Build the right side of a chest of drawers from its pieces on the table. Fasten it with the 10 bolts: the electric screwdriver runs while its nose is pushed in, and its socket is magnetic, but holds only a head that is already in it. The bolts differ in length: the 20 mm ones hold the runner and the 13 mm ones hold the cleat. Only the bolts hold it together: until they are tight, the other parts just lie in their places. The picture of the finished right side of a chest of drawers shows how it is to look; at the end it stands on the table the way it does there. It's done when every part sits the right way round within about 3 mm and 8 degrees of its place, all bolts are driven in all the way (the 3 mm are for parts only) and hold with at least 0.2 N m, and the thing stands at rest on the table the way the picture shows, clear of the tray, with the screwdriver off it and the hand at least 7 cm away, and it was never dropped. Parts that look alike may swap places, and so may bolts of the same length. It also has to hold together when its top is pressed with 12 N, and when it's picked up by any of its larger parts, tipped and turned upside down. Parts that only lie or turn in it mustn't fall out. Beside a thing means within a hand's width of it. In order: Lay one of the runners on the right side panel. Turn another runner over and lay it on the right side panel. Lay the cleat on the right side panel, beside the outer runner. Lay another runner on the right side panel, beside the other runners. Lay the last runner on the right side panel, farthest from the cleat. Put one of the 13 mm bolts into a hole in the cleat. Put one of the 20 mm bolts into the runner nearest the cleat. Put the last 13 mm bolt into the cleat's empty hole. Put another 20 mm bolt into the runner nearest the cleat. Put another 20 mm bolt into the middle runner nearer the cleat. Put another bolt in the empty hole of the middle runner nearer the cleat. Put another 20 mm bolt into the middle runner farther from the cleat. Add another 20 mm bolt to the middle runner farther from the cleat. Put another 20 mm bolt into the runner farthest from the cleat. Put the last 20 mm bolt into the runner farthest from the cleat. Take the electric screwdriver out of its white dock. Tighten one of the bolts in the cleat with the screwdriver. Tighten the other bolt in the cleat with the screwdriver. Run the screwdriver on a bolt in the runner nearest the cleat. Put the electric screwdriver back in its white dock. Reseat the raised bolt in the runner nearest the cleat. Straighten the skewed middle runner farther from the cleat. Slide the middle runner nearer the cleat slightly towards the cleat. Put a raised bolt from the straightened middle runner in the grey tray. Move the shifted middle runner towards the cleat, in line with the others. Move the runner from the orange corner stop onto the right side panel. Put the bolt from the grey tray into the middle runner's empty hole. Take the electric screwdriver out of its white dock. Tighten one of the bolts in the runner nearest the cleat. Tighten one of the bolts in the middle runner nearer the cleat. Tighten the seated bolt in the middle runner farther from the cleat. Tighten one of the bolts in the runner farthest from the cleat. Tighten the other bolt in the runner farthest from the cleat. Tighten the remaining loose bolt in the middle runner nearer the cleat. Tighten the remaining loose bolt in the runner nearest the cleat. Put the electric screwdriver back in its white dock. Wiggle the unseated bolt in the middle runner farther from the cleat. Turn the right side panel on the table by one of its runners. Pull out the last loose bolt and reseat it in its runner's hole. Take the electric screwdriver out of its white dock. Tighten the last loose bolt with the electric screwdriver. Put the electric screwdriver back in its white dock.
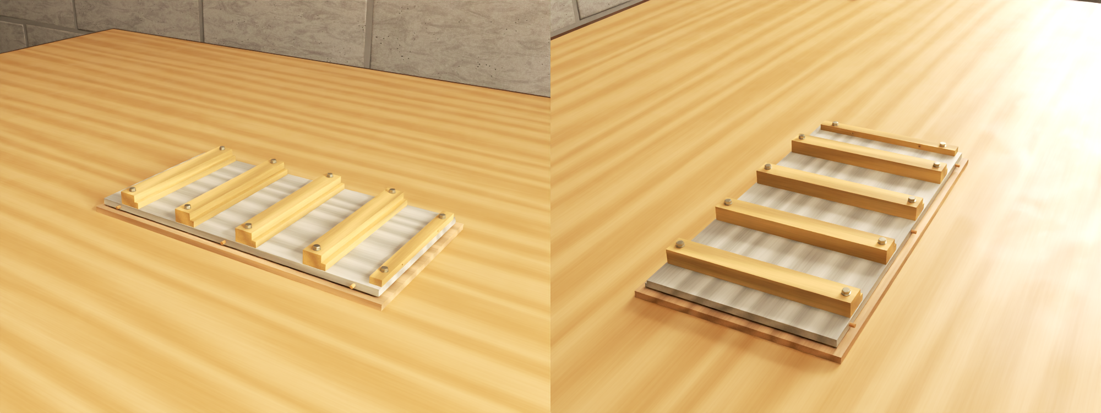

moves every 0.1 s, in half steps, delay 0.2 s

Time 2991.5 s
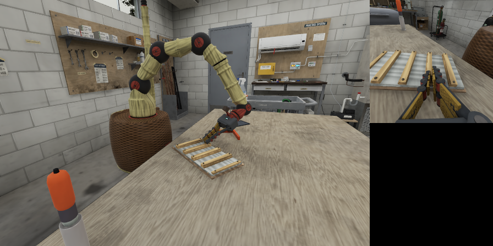C517 R524587446423548458447487583003e518469488

hold
hold
hold
hold
hold
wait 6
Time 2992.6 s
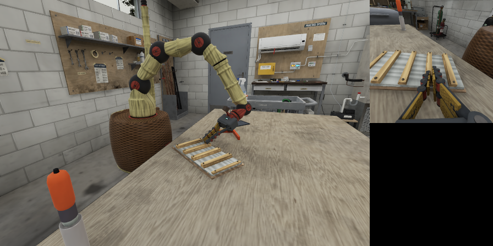C517 R524587446423548458447487583003e518469488

hold
hold
hold
hold
hold
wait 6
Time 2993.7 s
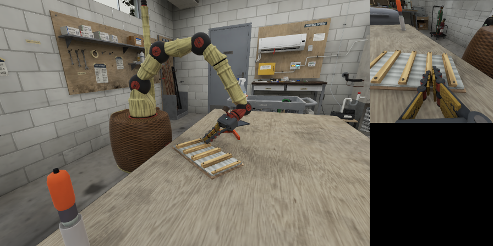C517 R524587446423548458447487583003e518469488

hold
hold
hold
hold
hold
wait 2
